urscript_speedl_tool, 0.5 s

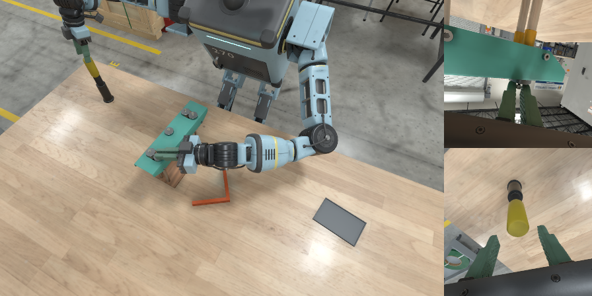R -543 658 854, -16 98 -15, 68 0 -74, 58. L -207 706 437, -98 15 11, -12 -2 -99, 8. Base. Camera 901, -2 84 54, 100 2 0

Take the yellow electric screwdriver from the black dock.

speedl(in_tool([0.023, 0.005, 0.090, 0.00, 0.00, 0.00]), a=5) # right
rq_move(121) # right
speedl(in_tool([0.000, 0.000, 0.000, 0.00, 0.00, 0.00]), a=5) # left
rq_move(255) # left
set_base([0.000, 0.000, 0.000])
